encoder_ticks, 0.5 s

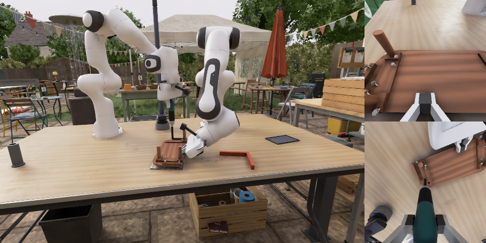R joints 36 -2 21 139 1 43 0, 324 42 221, 0 0 -100, 83 -56 1, 31. L joints 12 36 7 125 80 55 24, 496 70 34, -20 -83 -52, -97 24 0, 0. Camera 1301 -38 380, -96 13 -25, 14 99 -3
2452,2022,2290,3632,2057,2536,2049,31,2185,2453,2133,3466,2963,2676,2323,0

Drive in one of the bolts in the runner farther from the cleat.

2452,2026,2290,3636,2055,2526,2052,22,2187,2461,2133,3465,2964,2671,2321,0
